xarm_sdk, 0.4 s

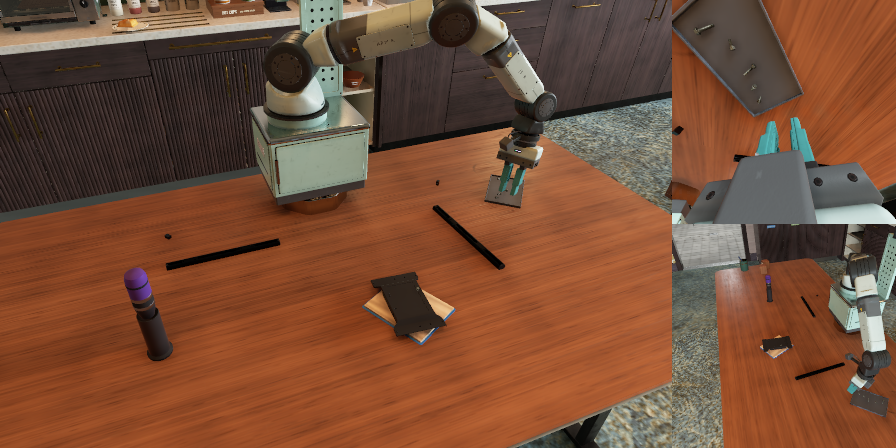R 243 469 821, 12 -19 -97, 85 52 0, 20. Camera 1099 -329 1505, -76 28 -59, 35 94 -1
arm.set_servo_cartesian([243.1, 468.9, 820.7, -180.0, 13.0, 121.4])
arm.set_gripper_position(183)

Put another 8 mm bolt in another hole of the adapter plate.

arm.set_servo_cartesian([170.5, 520.4, 817.9, -180.2, 1.9, 119.9])
arm.set_gripper_position(210)
